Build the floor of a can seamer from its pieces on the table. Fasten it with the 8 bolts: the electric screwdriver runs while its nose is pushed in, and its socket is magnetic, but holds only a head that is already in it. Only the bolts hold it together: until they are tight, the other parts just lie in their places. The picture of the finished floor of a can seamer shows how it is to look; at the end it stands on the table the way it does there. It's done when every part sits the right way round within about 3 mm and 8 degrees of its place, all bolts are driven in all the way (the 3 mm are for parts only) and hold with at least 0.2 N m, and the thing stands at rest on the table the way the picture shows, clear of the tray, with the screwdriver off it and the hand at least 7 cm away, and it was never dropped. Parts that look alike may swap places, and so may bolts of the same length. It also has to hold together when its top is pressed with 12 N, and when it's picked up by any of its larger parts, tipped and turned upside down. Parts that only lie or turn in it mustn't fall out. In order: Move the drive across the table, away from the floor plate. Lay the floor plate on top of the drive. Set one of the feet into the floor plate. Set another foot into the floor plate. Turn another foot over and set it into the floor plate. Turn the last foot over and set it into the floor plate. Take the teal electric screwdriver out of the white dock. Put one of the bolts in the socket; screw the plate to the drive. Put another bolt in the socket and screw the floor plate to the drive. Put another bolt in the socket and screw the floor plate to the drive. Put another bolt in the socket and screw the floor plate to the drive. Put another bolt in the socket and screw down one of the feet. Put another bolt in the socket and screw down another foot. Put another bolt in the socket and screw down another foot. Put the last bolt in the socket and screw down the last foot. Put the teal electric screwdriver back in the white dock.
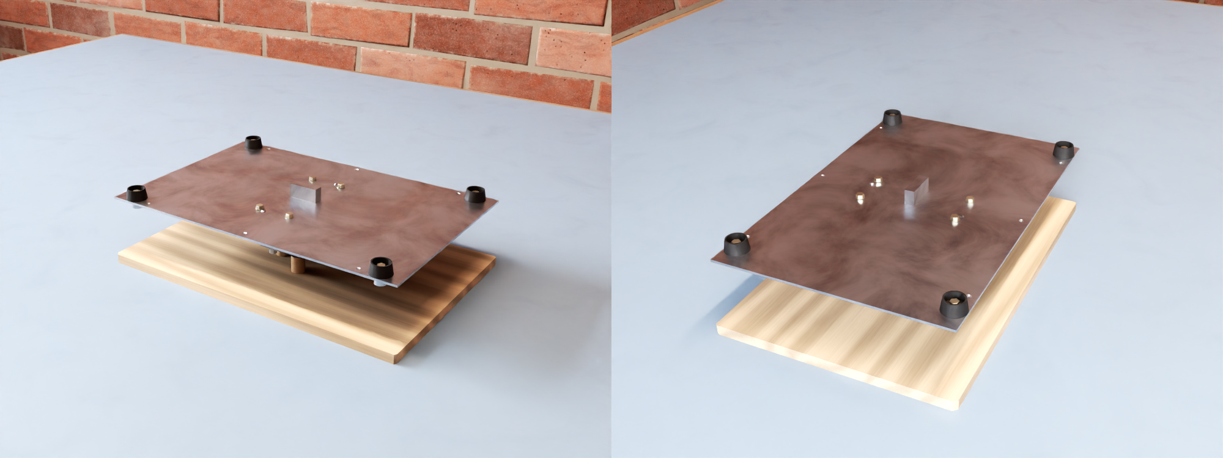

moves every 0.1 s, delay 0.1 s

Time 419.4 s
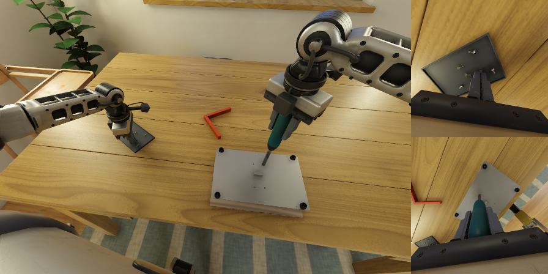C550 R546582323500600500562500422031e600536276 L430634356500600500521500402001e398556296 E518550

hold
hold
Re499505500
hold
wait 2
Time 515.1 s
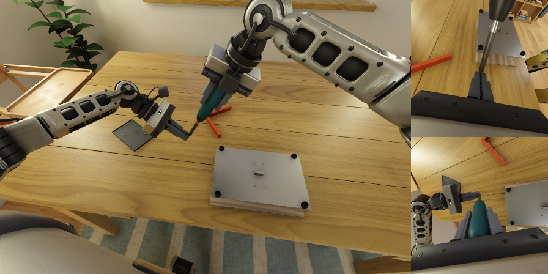C550 R503573338459591510589542485031e579539287 L486610342576562481476499403001e403565294 E518550

R502500500493516502500
R501500499493517502500
R499499499491521502500
R500500498487530504500
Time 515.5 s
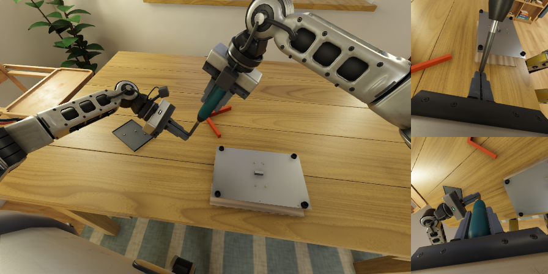C550 R503573338459591510579541454031e579540286 L486610341576562481476499403001e403565294 E518550

R500499499483538505500
R500499500481541505500
R499499501480542505500
R500500499481542506500
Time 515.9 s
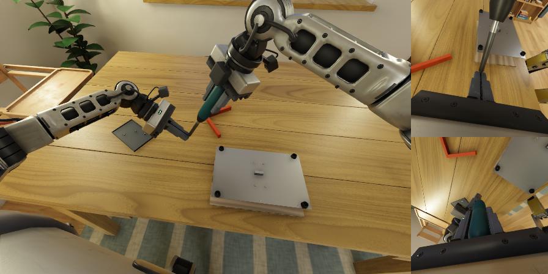C550 R503573338459591510537527411031e579540286 L486610341576562481476499403001e403565294 E518550

R500500498482542506500
R499499499489526503500
R499499500499503500500
R501499501503493500500
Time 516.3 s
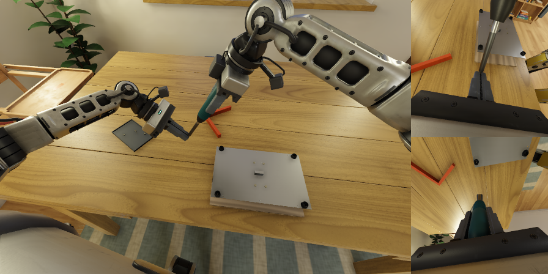C550 R503573337459591511492508401031e579540286 L486610342576562481476499403001e402565294 E518550

R502498501
R500497500501499500500
R499498499
hold
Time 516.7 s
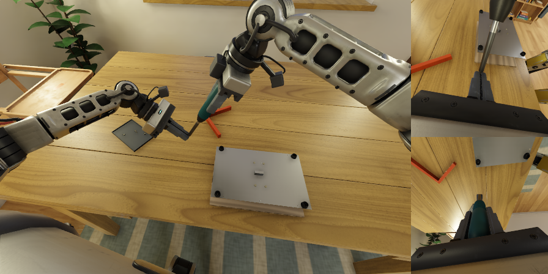C550 R503573337459591511498511401031e579540286 L486609341576562481476500403001e402565294 E518550

hold
Re504487500
hold
hold
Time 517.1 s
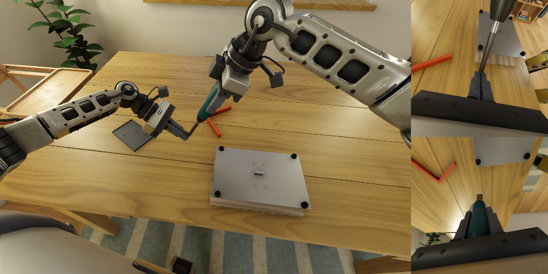C550 R503574337459591511498511401031e580538286 L486611342576562481476500403001e403565294 E518550

hold
hold
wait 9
R499499500
R499500500 L500501499500500500515
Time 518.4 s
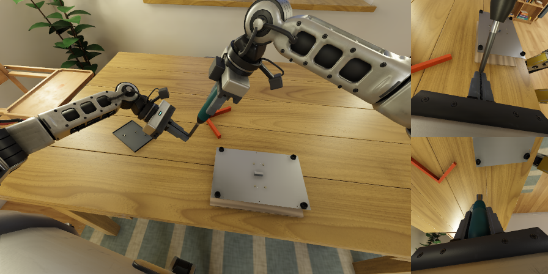C550 R503574337459591511498511401031e580538286 L486611341576562481476499403001e403566294 E518550

L500501499500500500510
hold
R500499500
hold
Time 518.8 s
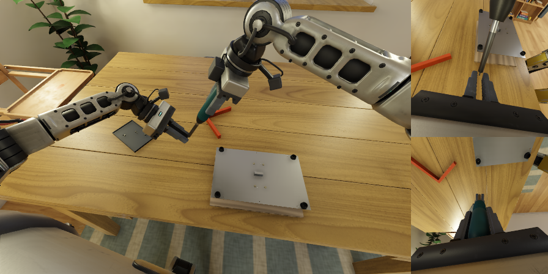C550 R503574337459591511498511401031e580539286 L486611341576562481476499403011e403566294 E518550

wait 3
R501497499
R503494499
R505491499
R506490499
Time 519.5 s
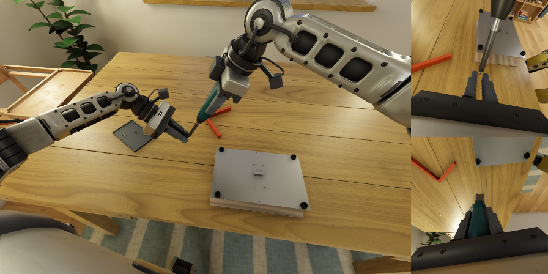C550 R504573337459591511498511401031e581538286 L486611341576562481476499403011e403566294 E518550

R504492499
R502496499
hold
hold
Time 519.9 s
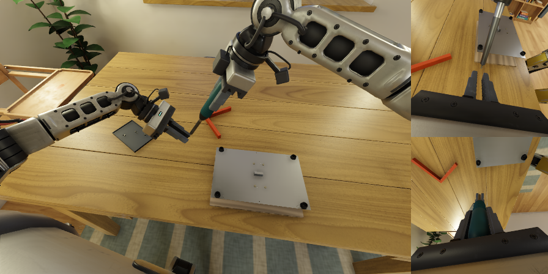C550 R505570337459591511498511401031e582537286 L486611341576562481476499403011e403566294 E518550

hold
hold
hold
hold
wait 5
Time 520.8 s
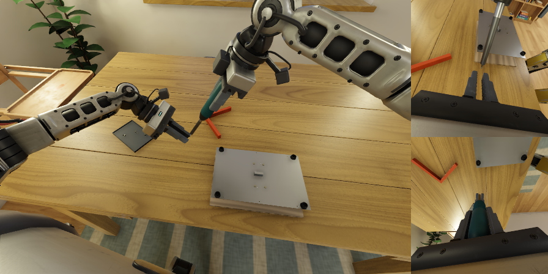C550 R505570337459591511498511401031e582537286 L486611341576562481476499403011e403566294 E518550

hold
hold
hold
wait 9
R501498492501497498500 L494498502
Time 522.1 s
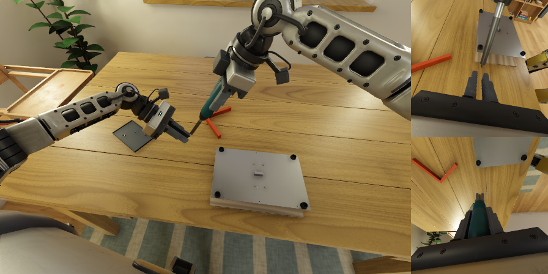C550 R505570337459591511498511401031e582537286 L486611341576562481476499403011e403566294 E518550

R502498484501493495500 L486496504
R502497470502488490500 L477496507496496503500
R505497458503483487500 L471499510491491508500
R506497450503480485500 L470501511485484513500
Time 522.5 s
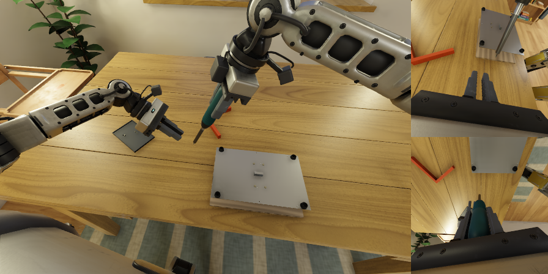C550 R506569325470595508517514402031e584533285 L477610344574564482483492402011e400562293 E518550

R506497447501478484500 L472505510480478518503
R505498450499477484500 L474508511479474520500
R506501453498477485500 L474509512480472519497
R504508466498481487500 L475508512482471519500
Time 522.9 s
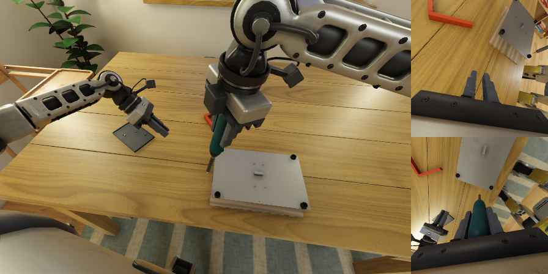C550 R509569303491600502550506414031e583528286 L466613349561578485524463410010e398557295 E518550

R503514483498486491500 L474508512483470519500
R502513496498491495500 L474508512484469518500
R501506500 L474507513485468517500
L474506514487467517500
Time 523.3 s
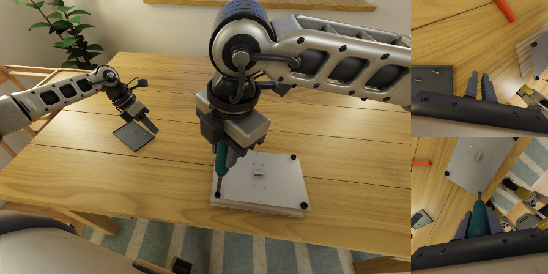C550 R510574299500600499563499422031e581529287 L454616354545589489570457443010e398554297 E518550

L473506514489466517503
L473507514491465517500
L474507513493465516500
L476507512494465515496
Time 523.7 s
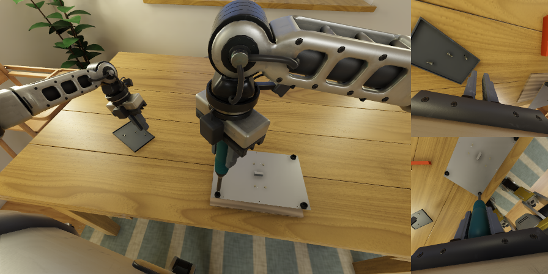C550 R510574299500600499563500422031e581529287 L442619360526596494596473493013e399553299 E518550

L476507510496464515500
L480510508498464515500
L485514506499466514500
L492514504500472510500
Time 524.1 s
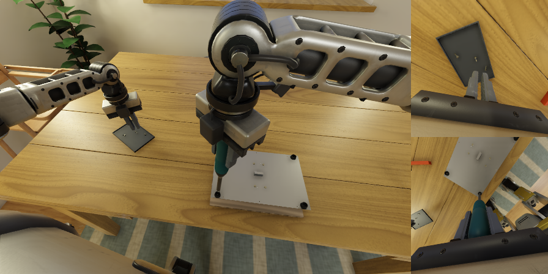C550 R510574299500600499563500422031e581529287 L433624364507600498589494544008e401553300 E518550

L496512502501479507500
L499507501501488505500
L500503500501496502500
L500500500
